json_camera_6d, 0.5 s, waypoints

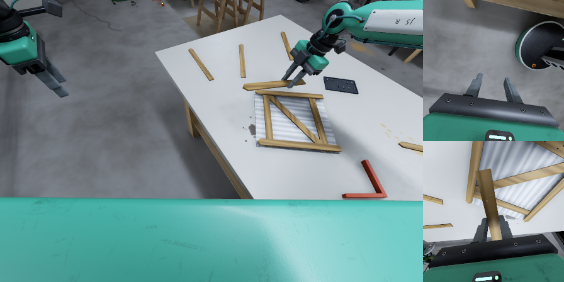R 282 -219 611, -30 50 81, 40 84 -36, 26. L -385 -144 424, 0 51 86, 49 75 -45, 50. Base. Camera 568, 0 -52 -85
{"right": {"position": [0.282, -0.219, 0.611], "rotation": [0.864, -0.218, 0.454, 0.403, 0.840, -0.364], "gripper": 0.026}, "left": {"position": [-0.385, -0.144, 0.424], "rotation": [0.870, -0.422, 0.254, 0.492, 0.747, -0.446], "gripper": 0.050}, "base": [0.000, 0.000, 0.000]}

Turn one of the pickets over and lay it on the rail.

{"right": {"position": [0.377, -0.203, 0.695], "rotation": [0.998, 0.031, 0.046, -0.002, 0.853, -0.522], "gripper": 0.024}, "left": {"position": [-0.385, -0.144, 0.425], "rotation": [0.870, -0.422, 0.254, 0.492, 0.744, -0.452], "gripper": 0.050}, "base": [0.000, 0.000, 0.001]}
